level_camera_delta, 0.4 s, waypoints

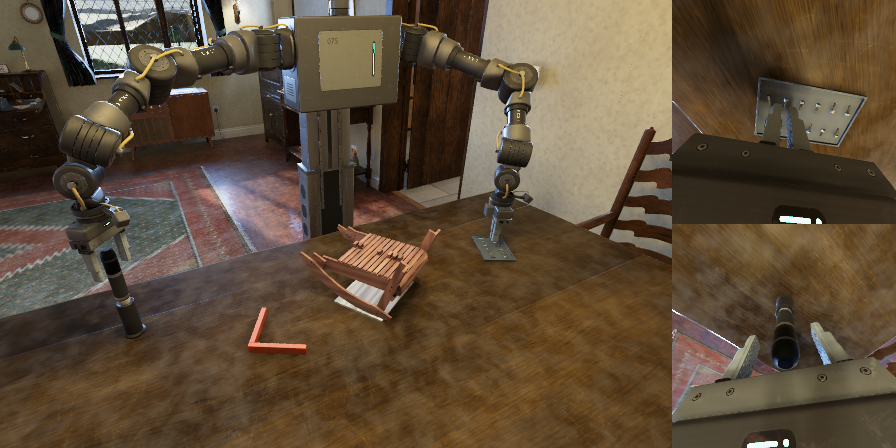R -505 463 696, 0 100 0, -20 0 -98, 72. L 513 629 1082, 0 100 0, -11 0 -99, 10. Base. Camera 657, -1 47 88, 100 2 0

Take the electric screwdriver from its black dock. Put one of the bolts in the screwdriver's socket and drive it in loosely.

R500518500500500500500 L500499500500500500501 B500500501
